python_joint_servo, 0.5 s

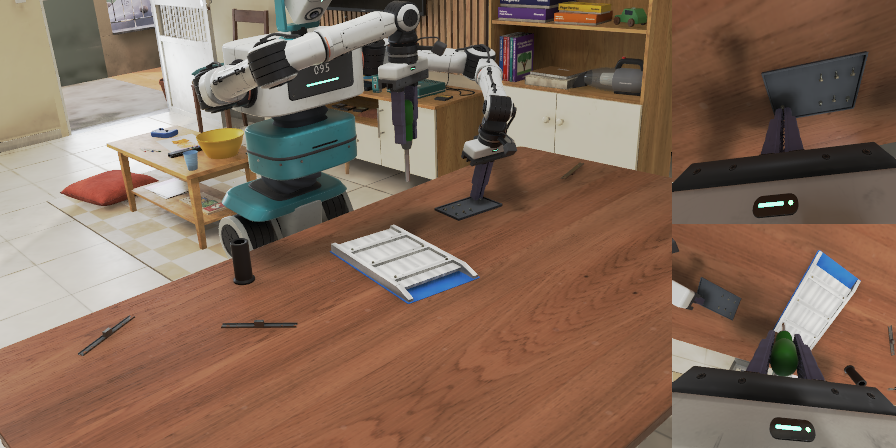R joints 107 10 -84 86 -73 100 -113, 419 11 261, 0 0 -100, 21 -98 0, 35. L joints 73 59 -88 103 89 -95 -146, 364 320 18, -30 6 -95, -18 -98 0, 3. Torso joints 306. Base. Camera 1553 -1097 722, -73 57 -39, 64 77 -7
right.servo_j([1.873, 0.172, -1.468, 1.509, -1.277, 1.738, -1.975])
right.gripper.move(0.035)
left.servo_j([1.275, 1.033, -1.529, 1.797, 1.549, -1.662, -2.553])
left.gripper.move(0.003)
torso.move(0.306)
base.move(0.000, 0.000, 0.000)

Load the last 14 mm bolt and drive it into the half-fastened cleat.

right.servo_j([1.875, 0.171, -1.467, 1.509, -1.277, 1.740, -1.975])
right.gripper.move(0.000)
left.servo_j([1.260, 1.104, -1.514, 1.900, 1.487, -1.574, -2.526])
left.gripper.move(0.007)
